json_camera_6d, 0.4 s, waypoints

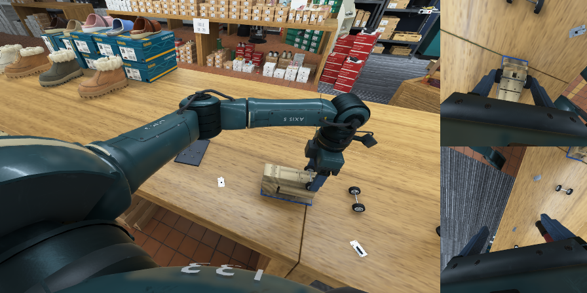R 444 123 188, -1 75 66, -17 -66 74, 110. L 262 82 522, 1 73 68, -26 66 -70, 71. Base. Head 35 42. Camera 502, 0 -74 -67
{"right": {"position": [0.444, 0.123, 0.188], "rotation": [-0.985, 0.109, -0.134, -0.173, -0.655, 0.736], "gripper": 0.110}, "left": {"position": [0.262, 0.082, 0.522], "rotation": [0.966, 0.170, -0.193, -0.258, 0.661, -0.705], "gripper": 0.071}, "base": [0.000, 0.000, 0.000], "head": [0.610, 0.735]}

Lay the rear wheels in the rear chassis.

{"right": {"position": [0.444, 0.123, 0.188], "rotation": [-0.985, 0.109, -0.134, -0.173, -0.655, 0.736], "gripper": 0.110}, "left": {"position": [0.261, 0.085, 0.524], "rotation": [0.966, 0.173, -0.191, -0.258, 0.647, -0.718], "gripper": 0.067}, "base": [0.000, 0.000, 0.000], "head": [0.608, 0.735]}
